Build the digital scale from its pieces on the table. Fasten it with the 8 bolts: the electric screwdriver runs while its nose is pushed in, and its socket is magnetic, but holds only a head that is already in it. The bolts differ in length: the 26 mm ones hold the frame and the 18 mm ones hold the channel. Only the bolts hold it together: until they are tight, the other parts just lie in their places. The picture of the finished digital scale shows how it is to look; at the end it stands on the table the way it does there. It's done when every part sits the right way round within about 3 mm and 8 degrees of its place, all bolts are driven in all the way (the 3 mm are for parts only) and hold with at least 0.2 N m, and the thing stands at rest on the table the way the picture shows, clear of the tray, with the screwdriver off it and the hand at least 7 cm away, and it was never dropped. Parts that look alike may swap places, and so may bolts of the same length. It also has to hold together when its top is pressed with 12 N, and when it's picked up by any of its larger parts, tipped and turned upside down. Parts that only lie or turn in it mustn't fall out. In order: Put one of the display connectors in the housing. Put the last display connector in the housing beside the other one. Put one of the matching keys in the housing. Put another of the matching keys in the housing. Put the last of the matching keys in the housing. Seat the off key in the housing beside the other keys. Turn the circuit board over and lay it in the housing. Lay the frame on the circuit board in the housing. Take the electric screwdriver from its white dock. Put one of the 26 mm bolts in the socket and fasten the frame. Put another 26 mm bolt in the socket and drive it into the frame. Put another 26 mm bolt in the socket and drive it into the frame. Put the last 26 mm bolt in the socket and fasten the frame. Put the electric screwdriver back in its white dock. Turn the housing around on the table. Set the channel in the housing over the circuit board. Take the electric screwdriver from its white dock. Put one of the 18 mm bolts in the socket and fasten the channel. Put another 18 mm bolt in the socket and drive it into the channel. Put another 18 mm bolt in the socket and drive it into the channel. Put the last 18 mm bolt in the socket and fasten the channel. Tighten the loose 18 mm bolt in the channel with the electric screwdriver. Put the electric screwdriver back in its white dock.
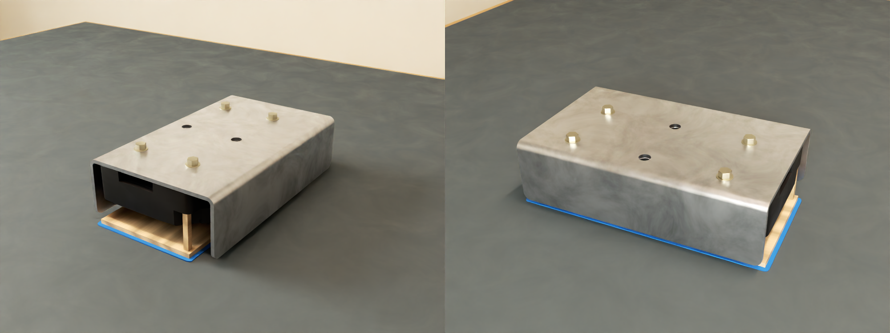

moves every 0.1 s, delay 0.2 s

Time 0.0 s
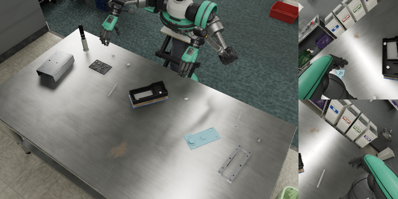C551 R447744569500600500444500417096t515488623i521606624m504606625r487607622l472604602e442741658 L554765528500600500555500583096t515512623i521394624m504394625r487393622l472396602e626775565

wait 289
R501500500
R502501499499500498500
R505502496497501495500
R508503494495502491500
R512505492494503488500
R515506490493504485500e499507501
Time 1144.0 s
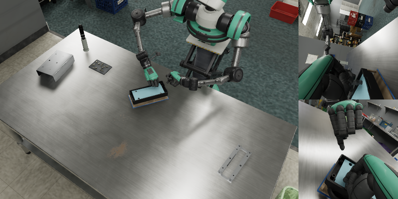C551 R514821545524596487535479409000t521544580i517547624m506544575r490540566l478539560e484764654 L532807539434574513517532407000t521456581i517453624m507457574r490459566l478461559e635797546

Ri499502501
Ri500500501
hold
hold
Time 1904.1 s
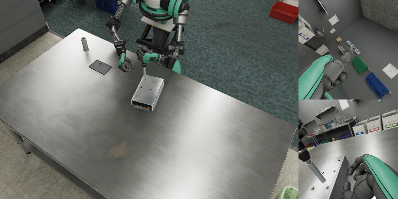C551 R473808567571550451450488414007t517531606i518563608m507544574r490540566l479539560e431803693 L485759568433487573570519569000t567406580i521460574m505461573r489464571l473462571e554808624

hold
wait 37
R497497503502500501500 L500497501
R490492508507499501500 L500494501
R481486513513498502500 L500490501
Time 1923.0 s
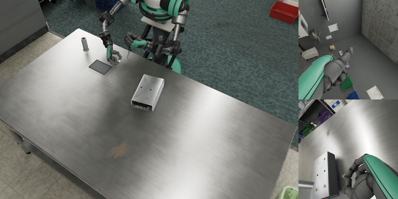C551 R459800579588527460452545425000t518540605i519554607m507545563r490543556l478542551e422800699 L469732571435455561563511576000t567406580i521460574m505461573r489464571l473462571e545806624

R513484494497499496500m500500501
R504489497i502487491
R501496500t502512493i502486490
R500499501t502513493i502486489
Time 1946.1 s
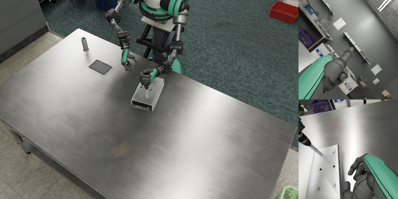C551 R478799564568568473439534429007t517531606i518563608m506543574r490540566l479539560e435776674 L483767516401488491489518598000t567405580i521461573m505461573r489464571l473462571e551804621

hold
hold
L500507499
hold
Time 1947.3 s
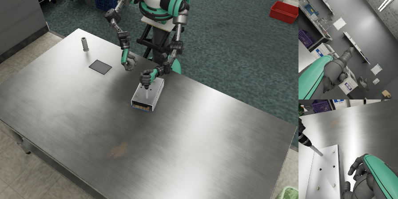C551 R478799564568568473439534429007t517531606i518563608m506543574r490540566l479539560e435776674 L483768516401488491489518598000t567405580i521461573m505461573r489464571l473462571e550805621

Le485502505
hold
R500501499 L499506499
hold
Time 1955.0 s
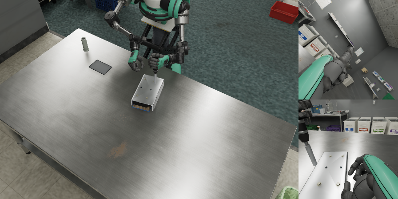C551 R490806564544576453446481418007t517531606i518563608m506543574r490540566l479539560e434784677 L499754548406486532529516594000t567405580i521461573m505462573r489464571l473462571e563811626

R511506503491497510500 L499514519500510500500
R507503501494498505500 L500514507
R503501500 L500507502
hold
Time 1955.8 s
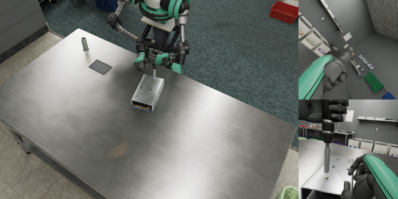C551 R496810565535574442456458420007t517531606i518563608m506543574r490540566l479539560e435787678 L498759560415487551548516586000t567405580i521461573m505462573r489464571l473462571e564813629

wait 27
L499500501499500500500
L499504501
L499508502499500500500
L499509502
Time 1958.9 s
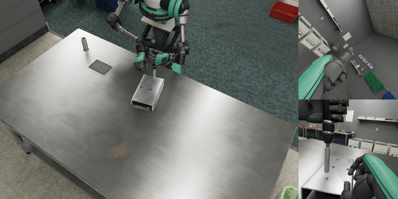C551 R496810565535574442456458420007t517531606i518563608m506543574r490540566l479539560e435787678 L498760561415487551549517586000t567405580i521461573m505462573r489464571l473462571e563813629

L499507502
L500503501499500499500
hold
hold
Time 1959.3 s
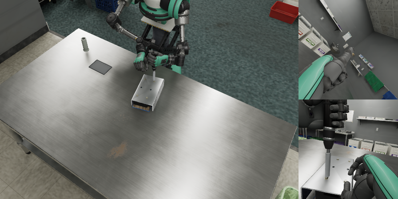C551 R496810565535574442456458420007t517531606i518563608m506543574r490540566l479539560e435787678 L498763561415487551548517586000t567405580i521461573m505462573r489464571l473462571e563815631

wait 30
L501500500
L501502500
L500502501
L499502501
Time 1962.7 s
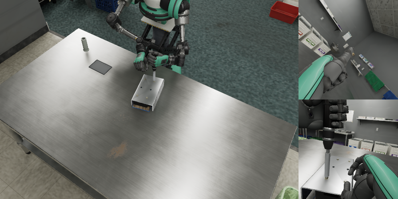C551 R496810565535574442456458420007t517531606i518563608m506543574r490540566l479539560e435787678 L498764561415487551548518586000t567405580i521461573m505462573r489464571l473462571e563815631

L500501501
L500502500
L500502500
L500499501
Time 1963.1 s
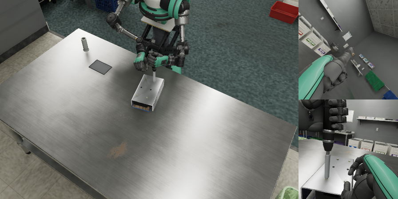C551 R496810565535574442456458420007t517531606i518563608m506543574r490540566l479539560e435787678 L498765561415487551548518586000t567405580i521461573m505462573r489464571l473462571e563815631

L500499500
hold
hold
hold
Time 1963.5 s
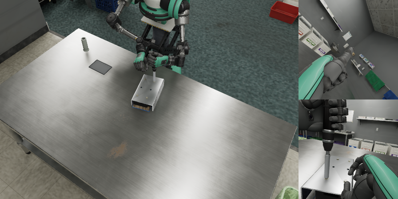C551 R496810565535574442456458420007t517531606i518563608m506543574r490540566l479539560e435787678 L498765561415488551549518586000t567405580i521461573m505462573r489464571l473462571e563815631

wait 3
L500500500
L499502500
L500504500
L500505499
L501504498
L502504499
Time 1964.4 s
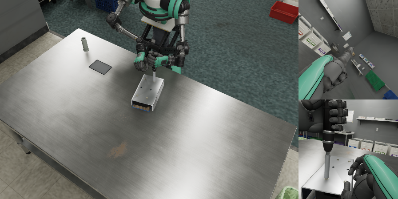C551 R496809565535574442456458420007t517531606i518563608m506543574r490540566l479539560e435787678 L498765561415488551549518586000t567405580i521461573m505462573r489464571l473462571e563815631

L502504500
L501502501
L500503502
L500504501500500500500
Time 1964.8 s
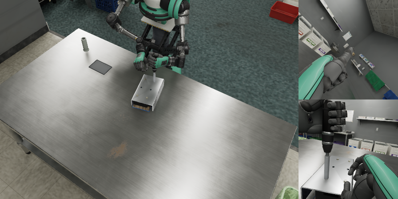C551 R496810565535574442456458420007t517531606i518563608m506543574r490540566l479539560e435787678 L498766561415488551549518586000t567405580i521461573m505462573r489464571l473462571e563815632

L499504501
L498504501
L498505500
L497505499
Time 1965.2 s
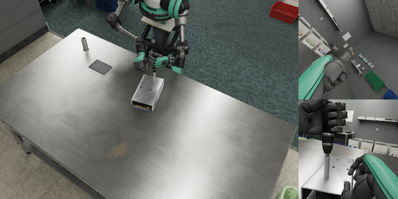C551 R496809565535574442456458420007t517531606i518563608m506543574r490540566l479539560e435787678 L498767562415488551549519585000t567405580i521461573m505462573r489464571l473462571e563816632

L497504498
L498504498
L499504497
L500505497
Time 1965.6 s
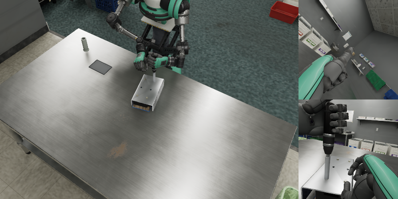C551 R496809565535574442456458420007t517531606i518563608m506543574r490540566l479539560e435787678 L497767561415489551549519585000t567405580i521461573m505462573r489464571l473462571e563815632

L501505498
hold
L500505500l500501497
hold
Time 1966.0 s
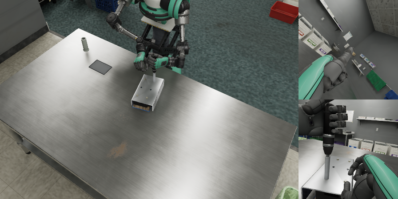C551 R496809565535574442456458420007t517531606i518563608m506543574r490540566l479539560e435787678 L498768561414489550548518586000t567405580i521460573m505462573r489464571l473462571e563815632

L500505500
hold
L500506499
hold
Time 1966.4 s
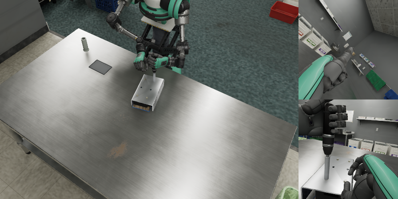C551 R496809565535574442456458420007t517531606i518563608m506543574r490540566l479539560e435787678 L498768561415489551549519585000t567405580i521460573m505462573r489464571l473462571e563816632

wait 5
L500504498
L500501498
L500497498
L500495499
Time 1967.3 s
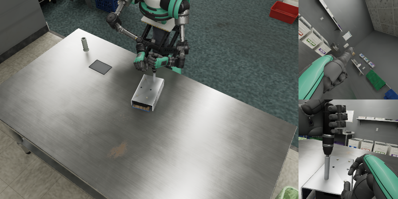C551 R496809565535574442456458420007t517531606i518563608m506543574r490540566l479539560e435787678 L498767561415489551549519585000t567405580i521460573m505462573r489464571l473462571e563815632

L500493500
L501488500
L501482501
L500481502m500499495
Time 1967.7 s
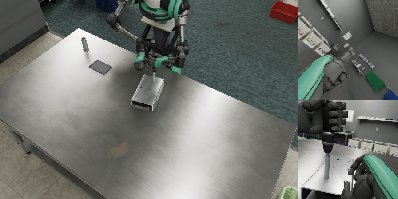C551 R496810565535574442456458420007t517531606i518563608m506543574r490540566l479539560e435787678 L498765560415487551548518586000t567405580i521461573m505462573r489464571l473462571e563815631

L500486502
L501493501
L500498500m500499495
L500499500
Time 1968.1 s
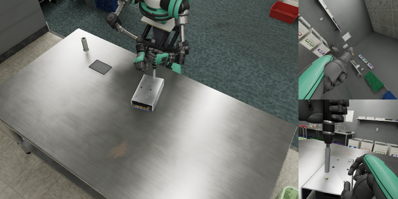C551 R496810565535574442456458420007t517531606i518563608m506543574r490540566l479539560e435787678 L498759561415487551549518586000t567405580i521461573m505462572r489464570l473462571e564813629

Ll500500497
Lm501499494
hold
hold
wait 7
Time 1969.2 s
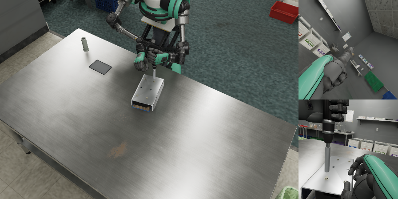C551 R496810565535574442456458420007t517531606i518563608m506543574r490540566l479539560e435787678 L498759561415487551548518586000t567405580i521461573m505463572r489464570l473462571e564813629

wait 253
R495499503 L496493505
R488499507 L491485510500501500500
R477500512500501500500 L483475515500503500500
R468499517e474500519 L477468520499504499500
R463499519500501500500 L473466525499504499500
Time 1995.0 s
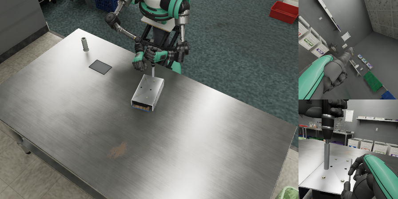C551 R491810568534574442456458421007t517531606i518563608m506543574r490540566l479539560e431788681 L494753564416487553550518585000t567405580i521461573m505463572r489464570l473462571e562812628

R462500520500501500500 L471469528500504499500
R462501520500502500500e473497525 L469475530500504500500
R462500520 L467480532499503500500
R461499520500501500500 L464488534500503500500
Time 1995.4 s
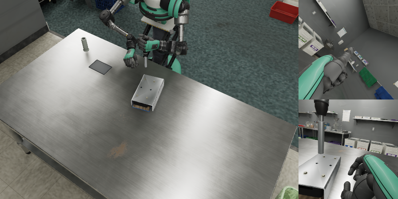C551 R474810576533574441454458422007t517531606i518563608m506543574r490540566l479539560e418787692 L481740576420487558556518581000t567405580i521461573m505463571r489464570l473462571e558810625

R461500520501501500500 L463494535500504499500
R462500519501501500500e479491528 L463500536500504499500
R463501518500501501500 L464504536499503500500
R462500519500501501500 L465509535499503500500
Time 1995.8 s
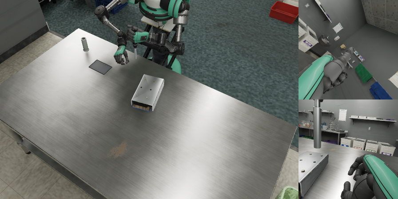C551 R457810584532574441453458422007t517531606i518563608m506543574r490540566l479539560e408785704 L465738591423487563560517578000t567405580i521461573m505463571r489464570l473462571e551811627

R461500520500501500500e484490529 L466513534500503500500e496506508
R460499520500501500500 L467517533500502499500e501506507
R461499520500502500500 L469519531500502499500e499506508
R461499520 L469519532499503500500e500504505
